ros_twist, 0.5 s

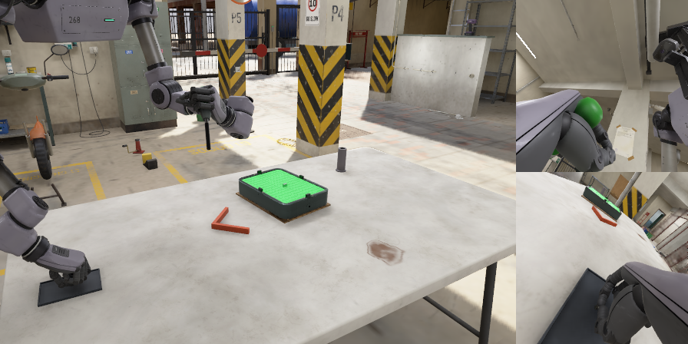R 222 -319 8, 0 1 -100, 65 76 1, 0, tips 15 40 108, 21 50 109, 5 44 66, -12 42 58, -28 39 53. L 360 15 464, -72 -68 16, -54 40 -74, 0, tips 15 -22 123, 19 -28 114, 5 -43 76, -11 -39 74, -26 -36 72. Base. Camera 1014 -829 641, -41 83 -37, 90 44 -1

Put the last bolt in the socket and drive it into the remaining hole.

right_twist: {linear: {x: 0.000, y: -0.002, z: 0.033}, angular: {x: 0.00, y: 0.00, z: 0.00}}
right_gripper: {position: 0.000}
right_thumb: {thumb_x: 0.000, thumb_y: 0.000, thumb_z: 0.000}
right_index: {index_x: 0.000, index_y: 0.000, index_z: 0.000}
right_middle: {middle_x: 0.000, middle_y: 0.000, middle_z: 0.000}
right_ring: {ring_x: 0.000, ring_y: 0.000, ring_z: 0.000}
right_little: {little_x: 0.000, little_y: 0.000, little_z: 0.000}
left_twist: {linear: {x: 0.000, y: 0.000, z: 0.000}, angular: {x: 0.00, y: 0.00, z: 0.00}}
left_gripper: {position: 0.000}
left_thumb: {thumb_x: 0.000, thumb_y: 0.000, thumb_z: 0.000}
left_index: {index_x: 0.000, index_y: 0.000, index_z: 0.000}
left_middle: {middle_x: 0.000, middle_y: 0.000, middle_z: 0.000}
left_ring: {ring_x: 0.000, ring_y: 0.000, ring_z: 0.000}
left_little: {little_x: 0.000, little_y: 0.000, little_z: 0.000}
cmd_vel: {linear: {x: 0.000, y: 0.000}, angular: {z: 0.000}}
